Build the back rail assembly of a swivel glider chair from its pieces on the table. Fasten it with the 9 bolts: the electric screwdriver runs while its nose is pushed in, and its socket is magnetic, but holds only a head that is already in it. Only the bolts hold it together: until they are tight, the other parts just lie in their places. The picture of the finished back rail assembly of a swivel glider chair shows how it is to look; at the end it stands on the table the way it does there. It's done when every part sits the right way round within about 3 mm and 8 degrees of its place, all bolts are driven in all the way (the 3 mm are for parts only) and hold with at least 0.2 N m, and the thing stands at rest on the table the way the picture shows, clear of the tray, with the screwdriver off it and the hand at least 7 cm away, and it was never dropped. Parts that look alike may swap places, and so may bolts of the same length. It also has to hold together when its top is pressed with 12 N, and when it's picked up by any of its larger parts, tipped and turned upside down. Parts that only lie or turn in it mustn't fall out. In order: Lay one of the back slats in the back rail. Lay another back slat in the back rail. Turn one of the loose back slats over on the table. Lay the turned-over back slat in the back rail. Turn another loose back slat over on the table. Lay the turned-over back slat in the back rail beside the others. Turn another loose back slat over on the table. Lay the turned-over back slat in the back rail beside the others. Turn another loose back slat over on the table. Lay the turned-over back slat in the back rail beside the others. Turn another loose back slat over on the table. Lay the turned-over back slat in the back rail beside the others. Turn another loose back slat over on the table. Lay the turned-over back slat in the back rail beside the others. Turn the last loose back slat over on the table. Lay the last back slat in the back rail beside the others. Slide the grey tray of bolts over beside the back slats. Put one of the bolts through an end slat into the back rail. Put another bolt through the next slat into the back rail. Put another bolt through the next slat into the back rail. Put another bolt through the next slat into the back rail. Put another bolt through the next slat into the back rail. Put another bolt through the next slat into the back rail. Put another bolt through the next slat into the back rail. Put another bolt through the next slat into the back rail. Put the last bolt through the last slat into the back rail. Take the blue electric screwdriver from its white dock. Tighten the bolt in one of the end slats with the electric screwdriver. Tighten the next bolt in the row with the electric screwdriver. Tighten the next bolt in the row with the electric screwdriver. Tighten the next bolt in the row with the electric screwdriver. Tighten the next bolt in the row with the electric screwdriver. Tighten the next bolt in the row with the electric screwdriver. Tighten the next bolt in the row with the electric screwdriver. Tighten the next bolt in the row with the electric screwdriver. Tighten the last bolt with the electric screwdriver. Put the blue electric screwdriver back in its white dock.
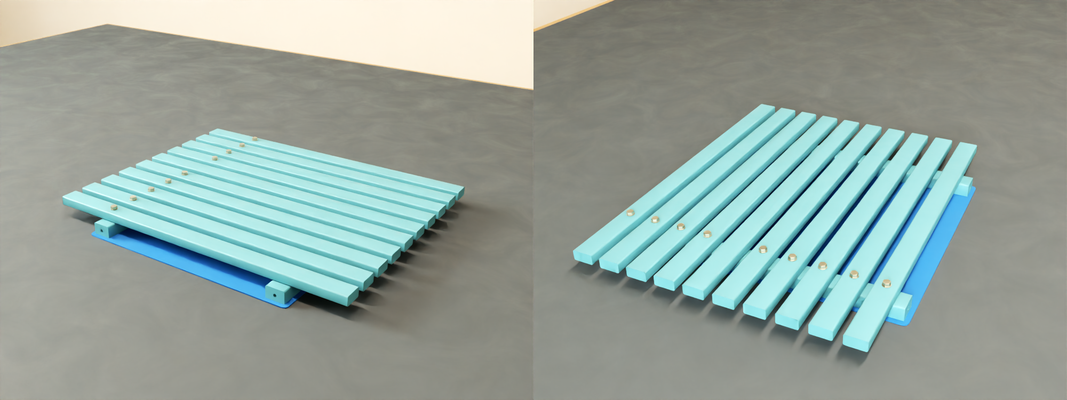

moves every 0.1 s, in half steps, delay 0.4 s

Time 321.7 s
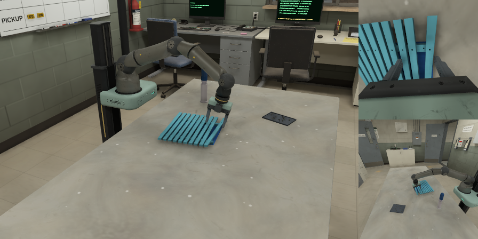C525 R544678611480598507593521468076e497592670

hold
R500500500500500500495
hold
R500500500500500500497
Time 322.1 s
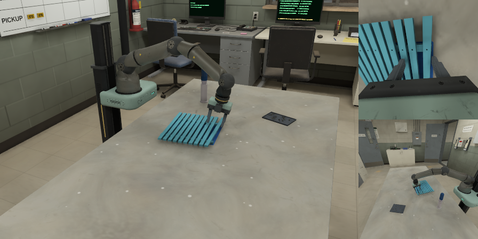C525 R544678611480598507593521468063e497592670

hold
hold
hold
hold
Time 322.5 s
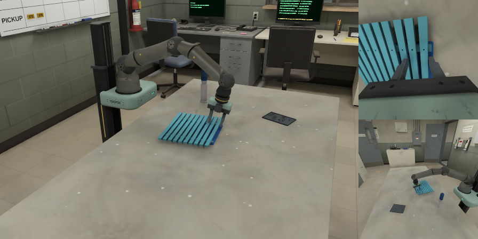C525 R544678611480598507593521468050e497592670

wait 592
R503492501
R509474499500498500500
R514464500502490499500
R515474504503478498500
R514488510505468497500
R512498514506464498500
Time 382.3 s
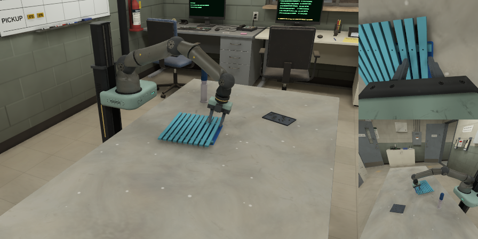C525 R544677611480598507593521468047e497592670

R510500515506464498464
R508500516506464498500
R506500516506464498500
R507500517506466498500
